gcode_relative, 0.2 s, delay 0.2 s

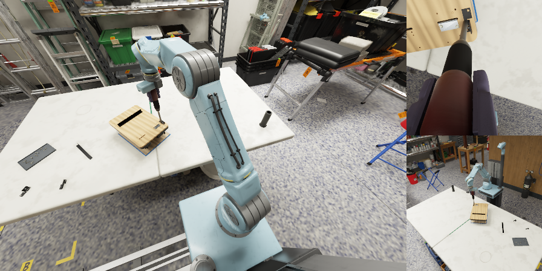R 626 179 269, -3 4 -100, 56 -83 -5, 34. Base. Camera 10 158 673, 59 -21 -78, -34 -94 0

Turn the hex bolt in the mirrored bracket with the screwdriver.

G91 G1 X0.0 Y0.0 Z0.0 A0.0 B0.0 C0.0 S24.0
